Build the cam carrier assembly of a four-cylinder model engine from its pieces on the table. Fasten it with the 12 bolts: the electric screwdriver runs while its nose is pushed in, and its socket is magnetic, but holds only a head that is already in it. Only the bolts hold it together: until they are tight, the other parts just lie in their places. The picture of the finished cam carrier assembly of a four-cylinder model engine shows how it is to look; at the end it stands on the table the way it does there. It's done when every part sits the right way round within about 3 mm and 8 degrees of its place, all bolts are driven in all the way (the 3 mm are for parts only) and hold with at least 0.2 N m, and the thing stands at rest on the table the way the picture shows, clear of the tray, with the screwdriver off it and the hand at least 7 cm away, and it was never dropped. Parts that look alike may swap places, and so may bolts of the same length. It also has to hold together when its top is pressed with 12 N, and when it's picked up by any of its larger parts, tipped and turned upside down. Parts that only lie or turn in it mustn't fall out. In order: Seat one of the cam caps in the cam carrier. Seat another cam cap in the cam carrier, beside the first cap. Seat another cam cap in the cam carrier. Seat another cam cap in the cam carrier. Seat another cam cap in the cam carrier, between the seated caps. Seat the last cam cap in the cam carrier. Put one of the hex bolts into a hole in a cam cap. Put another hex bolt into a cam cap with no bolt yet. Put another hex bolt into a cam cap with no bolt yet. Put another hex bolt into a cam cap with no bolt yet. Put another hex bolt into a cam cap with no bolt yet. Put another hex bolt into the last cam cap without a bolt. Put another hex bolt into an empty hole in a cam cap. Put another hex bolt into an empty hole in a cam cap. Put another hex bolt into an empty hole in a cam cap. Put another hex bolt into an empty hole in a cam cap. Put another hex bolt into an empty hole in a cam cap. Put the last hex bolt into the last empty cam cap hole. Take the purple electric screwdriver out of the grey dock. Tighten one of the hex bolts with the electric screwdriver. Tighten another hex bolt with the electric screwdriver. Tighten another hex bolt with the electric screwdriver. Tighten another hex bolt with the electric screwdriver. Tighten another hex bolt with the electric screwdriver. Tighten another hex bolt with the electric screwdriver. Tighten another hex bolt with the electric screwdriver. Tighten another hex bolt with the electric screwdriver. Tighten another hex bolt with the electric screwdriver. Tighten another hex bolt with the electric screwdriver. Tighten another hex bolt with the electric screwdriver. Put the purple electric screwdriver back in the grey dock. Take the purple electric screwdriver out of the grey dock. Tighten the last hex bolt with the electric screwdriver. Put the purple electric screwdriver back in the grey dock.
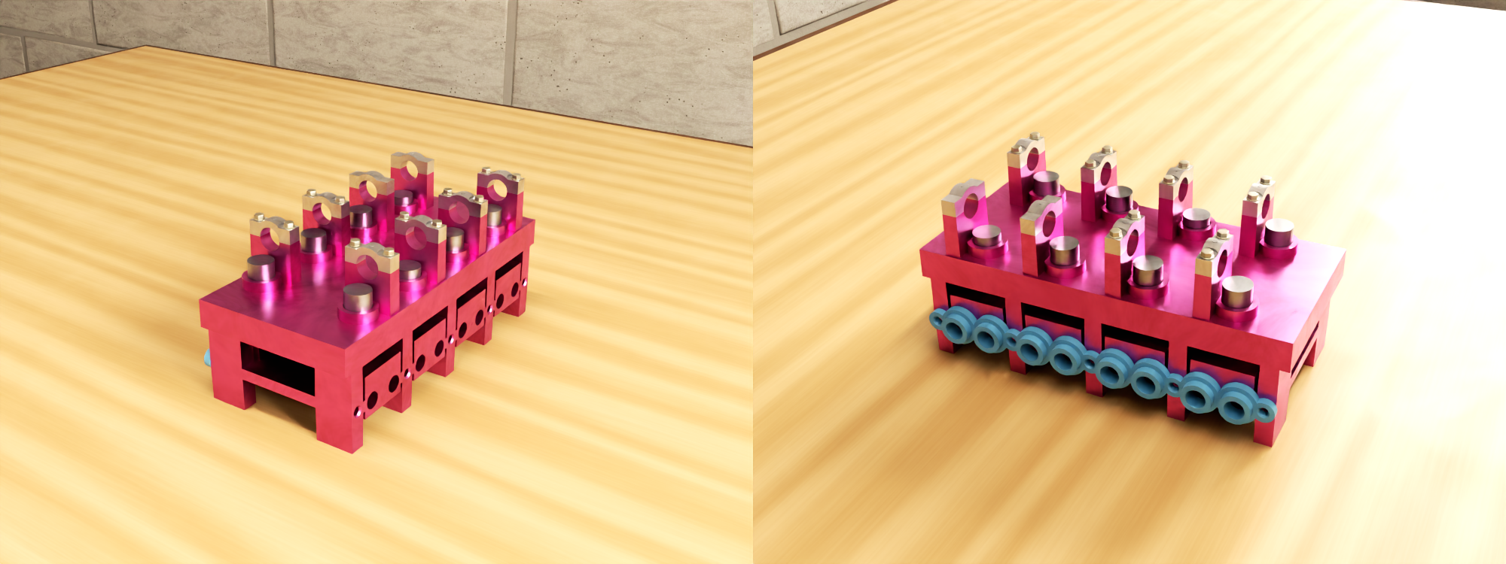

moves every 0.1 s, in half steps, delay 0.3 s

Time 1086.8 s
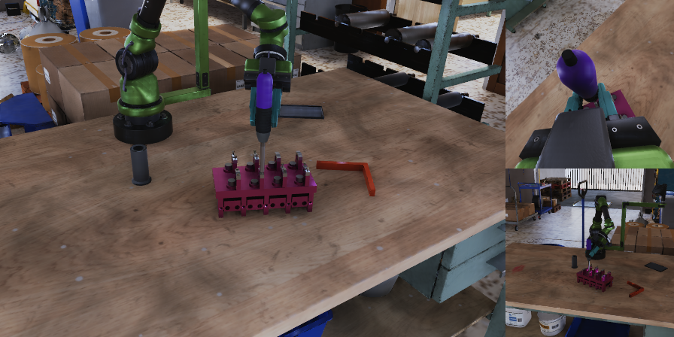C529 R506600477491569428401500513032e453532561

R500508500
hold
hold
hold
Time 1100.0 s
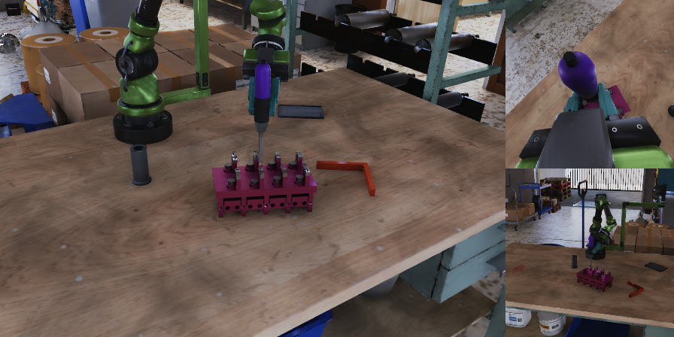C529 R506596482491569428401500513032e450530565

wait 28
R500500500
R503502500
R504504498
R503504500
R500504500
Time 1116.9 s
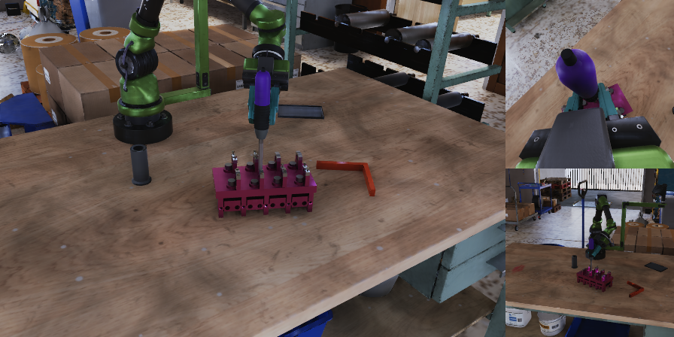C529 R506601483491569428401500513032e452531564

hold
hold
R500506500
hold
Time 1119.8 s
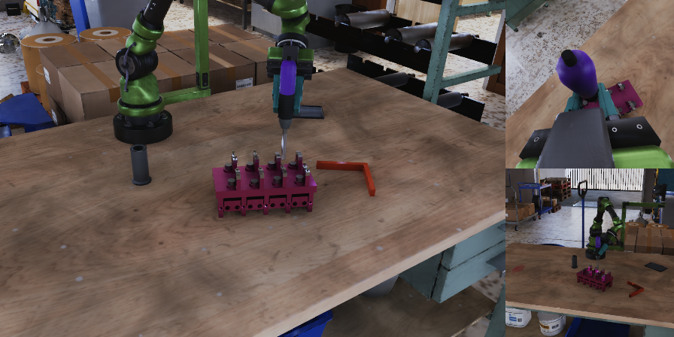C529 R518596484491569428401500513032e458535563

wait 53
R499502502
R499506502
R499508502
R500506500
R500504500
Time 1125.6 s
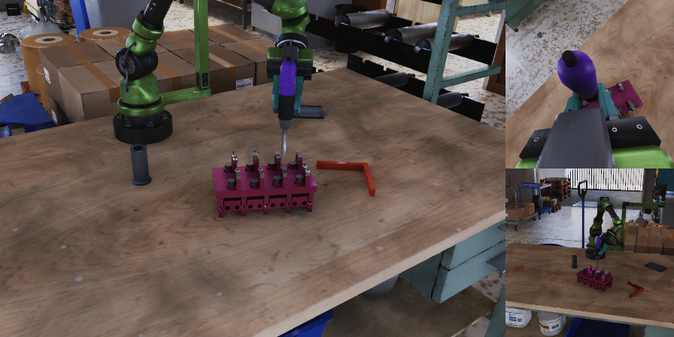C529 R518596484491569428401500513032e458534563

R500504500
hold
hold
R502500501
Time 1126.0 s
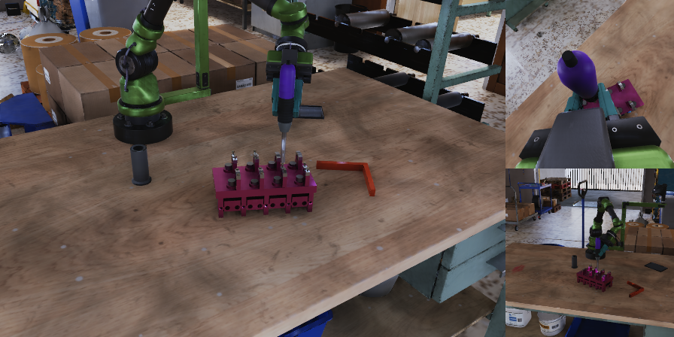C529 R518598484491569428401500513032e459535562

hold
R499500502
R499500502
R500502500
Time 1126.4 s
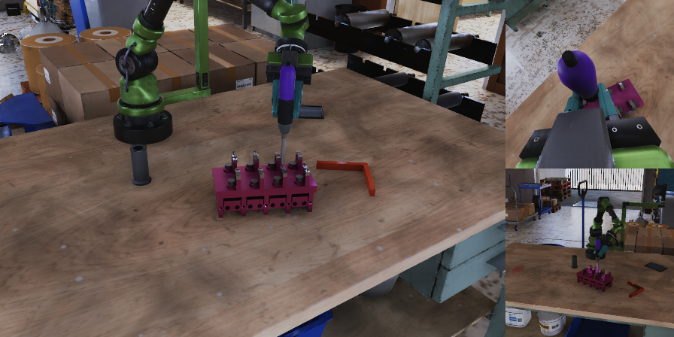C529 R518598484491569428401500513032e459535562

hold
hold
hold
hold
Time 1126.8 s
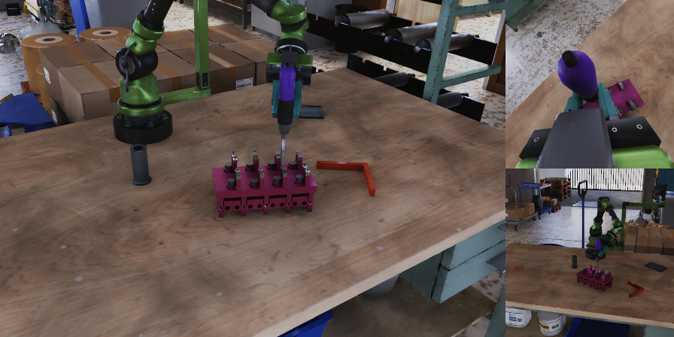C529 R518599485491569428401500513032e459535562

hold
hold
hold
hold
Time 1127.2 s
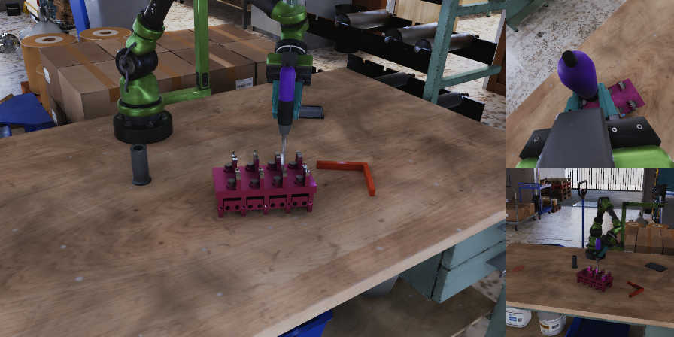C529 R518599484491569428401500513032e459535562

hold
hold
R501500498
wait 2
R500498500
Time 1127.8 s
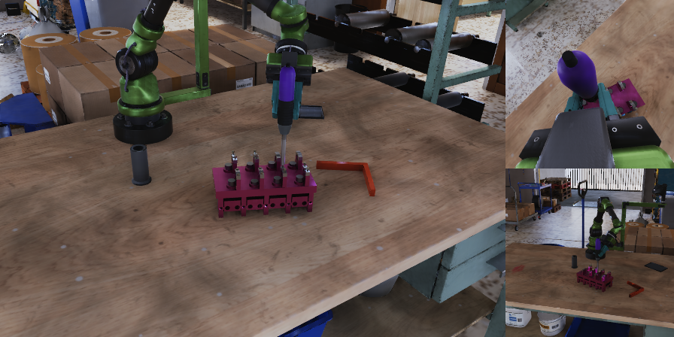C529 R518599484491569428401500513032e459535562

hold
hold
R500500500
hold
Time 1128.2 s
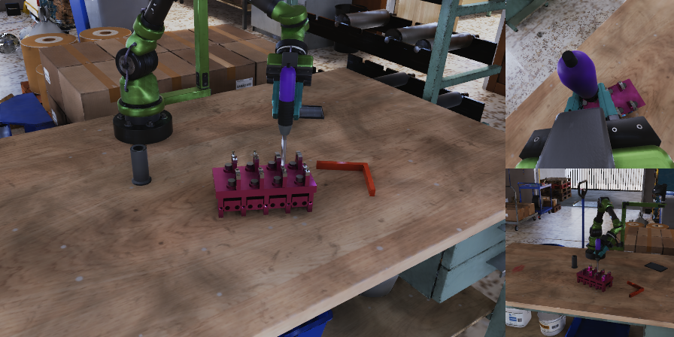C529 R518599484491569428401500513032e459535562

hold
hold
hold
hold
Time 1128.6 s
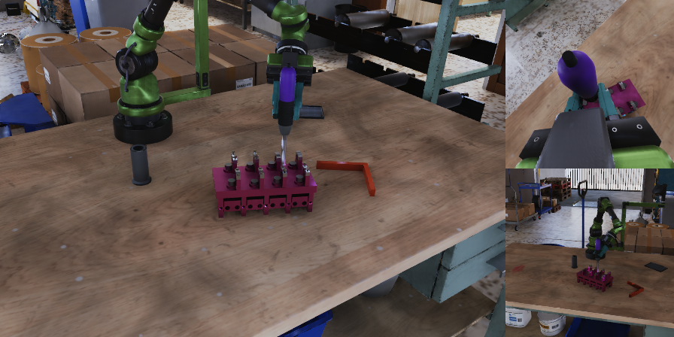C529 R518599484491569428401500513032e459535562

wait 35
R500502500
R500504500
R500506500
R500508500
R500508500
R500508500
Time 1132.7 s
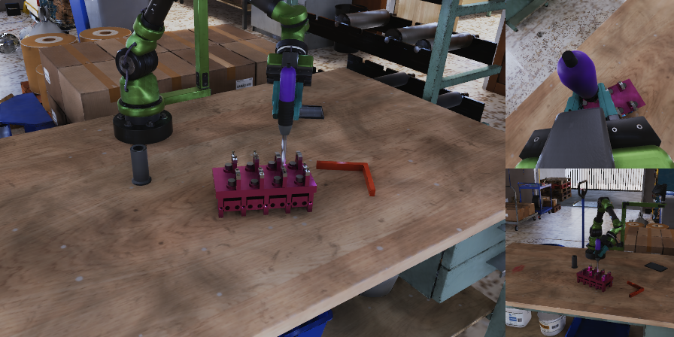C529 R518599484491569428401500513032e459535562

R500508500
R500508500
R500508500
hold
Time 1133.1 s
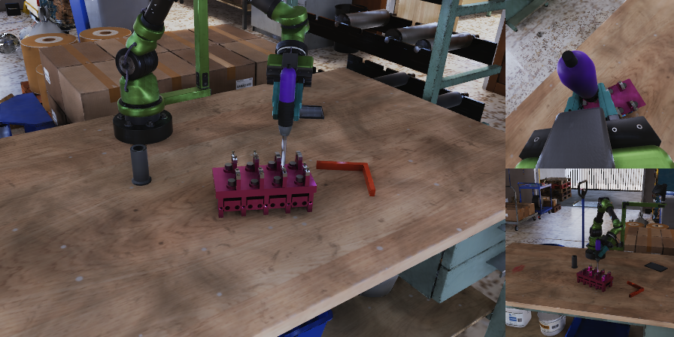C529 R518599484491569428401500513032e460535562

R500508500
hold
hold
R500508500
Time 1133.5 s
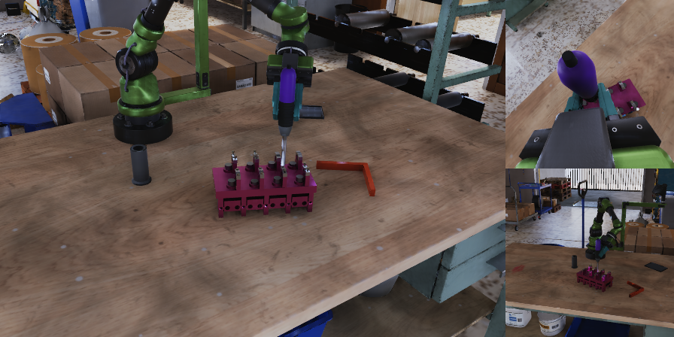C529 R518600484491569428401500513032e460535562

hold
R500508500
hold
R500508500
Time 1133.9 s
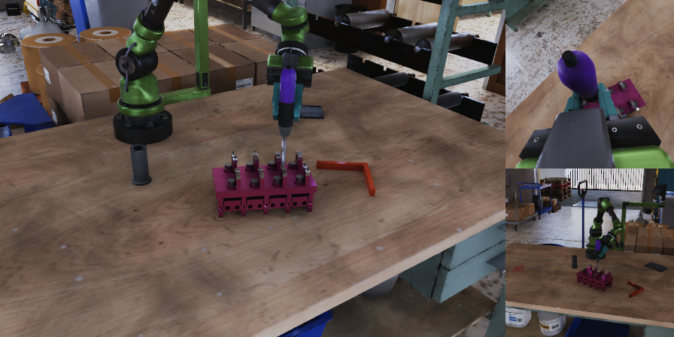C529 R518600484491569428401500513032e460535562

hold
hold
R500508500
hold
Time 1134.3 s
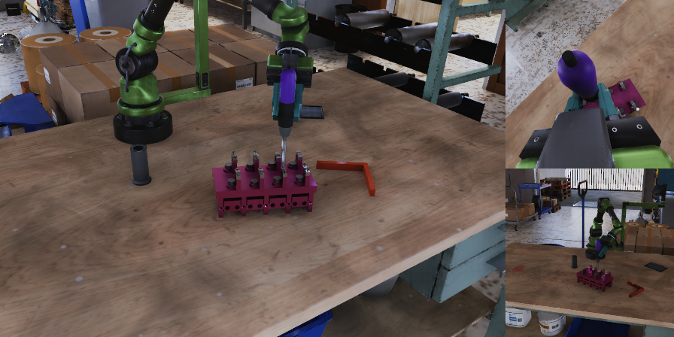C529 R518600484491569428401500513032e460535562

hold
hold
R500508500
hold
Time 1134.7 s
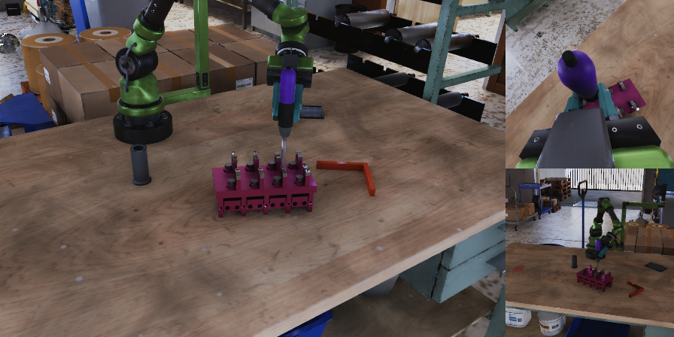C529 R518600484491569428401500513032e460535562

hold
hold
R500508500
hold
